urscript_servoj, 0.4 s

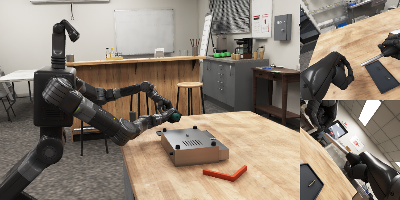R joints 57 -5 -74 63 -50 -51 80, 662 137 843, 85 0 -53, 50 35 80, 0, tips 37 64 103, 19 34 73, 6 33 73, -9 28 71, -20 27 70. L joints 53 49 -36 82 67 -61 24, 613 306 837, 0 -38 -92, -100 -1 0, 0, tips 19 -40 106, 19 -52 108, 7 -45 63, -10 -43 56, -22 -42 51. Torso joints 225. Base. Camera 179 -1571 1303, 17 97 -19, 98 -18 -4
servoj([0.9930, -0.0825, -1.2937, 1.0924, -0.8703, -0.8978, 1.3931]) # right
rq_move(255) # right
set_thumb([0.037, 0.064, 0.103]) # right
set_index([0.019, 0.034, 0.073]) # right
set_middle([0.006, 0.033, 0.073]) # right
set_ring([-0.009, 0.028, 0.071]) # right
set_little([-0.020, 0.027, 0.070]) # right
servoj([0.9234, 0.8480, -0.6368, 1.4345, 1.1700, -1.0589, 0.4153]) # left
rq_move(255) # left
set_thumb([0.019, -0.040, 0.106]) # left
set_index([0.019, -0.052, 0.108]) # left
set_middle([0.007, -0.045, 0.063]) # left
set_ring([-0.010, -0.043, 0.056]) # left
set_little([-0.022, -0.042, 0.051]) # left
set_torso([0.225])
set_base([0.000, 0.000, 0.0000])

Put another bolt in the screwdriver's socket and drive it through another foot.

servoj([1.0210, -0.1067, -1.3358, 1.0545, -0.8391, -0.9142, 1.4165]) # right
set_thumb([0.034, 0.074, 0.097]) # right
set_index([0.021, 0.044, 0.052]) # right
set_middle([0.005, 0.044, 0.053]) # right
set_ring([-0.010, 0.042, 0.046]) # right
set_little([-0.022, 0.041, 0.047]) # right
set_thumb([0.021, -0.058, 0.093]) # left
set_index([0.023, -0.036, 0.096]) # left
set_ring([-0.011, -0.043, 0.056]) # left
set_little([-0.021, -0.042, 0.051]) # left
set_base([0.000, 0.000, 0.0003])
